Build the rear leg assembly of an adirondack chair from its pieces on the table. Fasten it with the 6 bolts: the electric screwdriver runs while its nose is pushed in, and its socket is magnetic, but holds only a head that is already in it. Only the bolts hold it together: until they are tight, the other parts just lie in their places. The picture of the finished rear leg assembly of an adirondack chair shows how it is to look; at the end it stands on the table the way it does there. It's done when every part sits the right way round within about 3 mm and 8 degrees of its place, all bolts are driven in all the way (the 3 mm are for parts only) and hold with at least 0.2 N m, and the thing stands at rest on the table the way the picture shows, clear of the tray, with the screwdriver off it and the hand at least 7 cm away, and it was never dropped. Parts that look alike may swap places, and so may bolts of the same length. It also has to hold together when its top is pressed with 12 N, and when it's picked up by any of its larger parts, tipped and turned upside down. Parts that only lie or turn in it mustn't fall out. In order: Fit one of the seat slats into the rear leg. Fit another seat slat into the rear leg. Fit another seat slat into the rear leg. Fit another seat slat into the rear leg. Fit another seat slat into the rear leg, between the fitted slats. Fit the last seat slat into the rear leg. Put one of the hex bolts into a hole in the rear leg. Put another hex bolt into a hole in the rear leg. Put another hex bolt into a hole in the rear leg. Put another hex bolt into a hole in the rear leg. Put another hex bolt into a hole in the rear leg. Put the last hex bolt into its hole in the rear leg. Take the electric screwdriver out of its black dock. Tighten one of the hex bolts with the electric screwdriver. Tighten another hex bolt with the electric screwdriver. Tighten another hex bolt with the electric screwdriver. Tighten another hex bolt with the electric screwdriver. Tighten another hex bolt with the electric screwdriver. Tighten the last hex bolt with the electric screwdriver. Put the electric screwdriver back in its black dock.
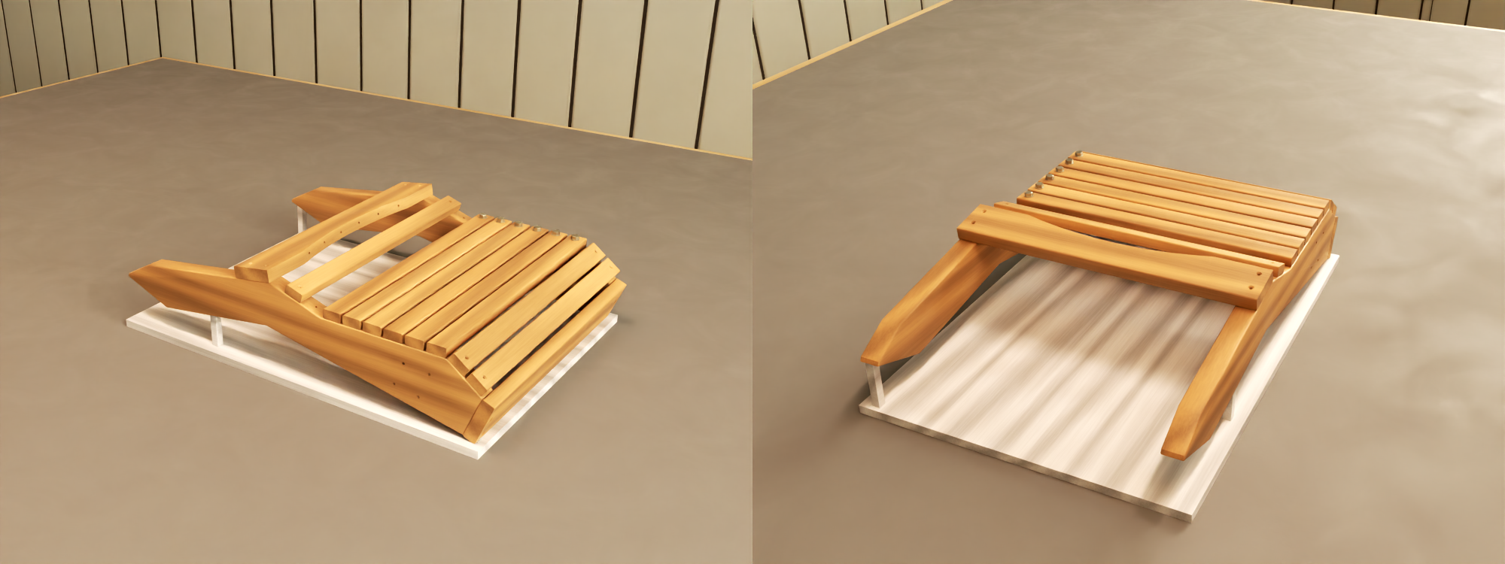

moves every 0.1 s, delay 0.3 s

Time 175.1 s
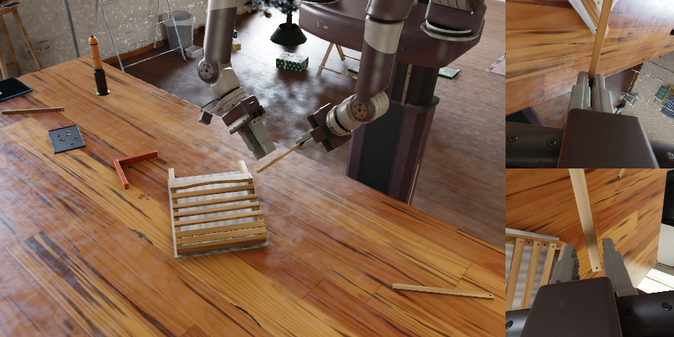C536 R509656484552571452553429453031e495551530 L530660502448571547447430548006e570551482

R506506497
R503503499
R501501500
hold
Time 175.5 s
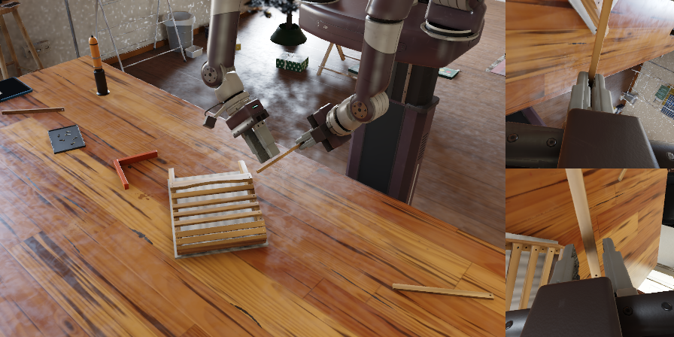C536 R512659482553571453553429453031e496553528 L530660502448571547447430548006e570551482

R501499501500500500469
hold
hold
hold
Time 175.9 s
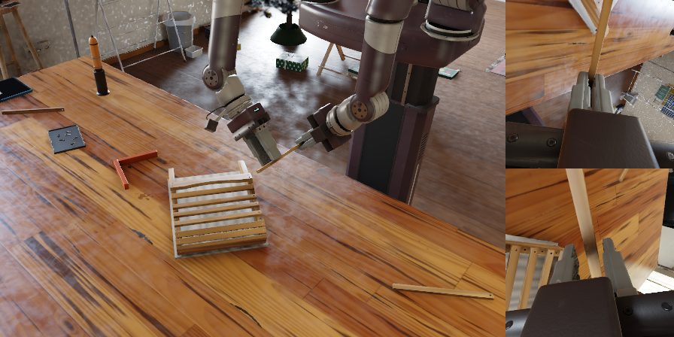C536 R512660482553571453553429453031e496554528 L530660502448571547447430548006e570551482

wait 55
R501498501
L501498501
hold
Re502502503 Le504501503
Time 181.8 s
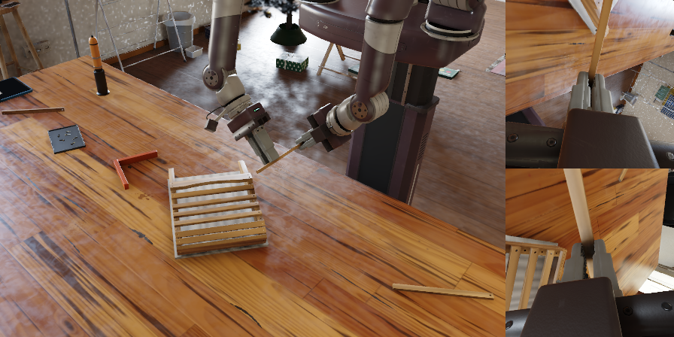C536 R512660482553571453552429452013e496554528 L530660502448571547447430548006e570551483

hold
Re504503505 Le505502504
hold
R501500501e504504505 Le505503504
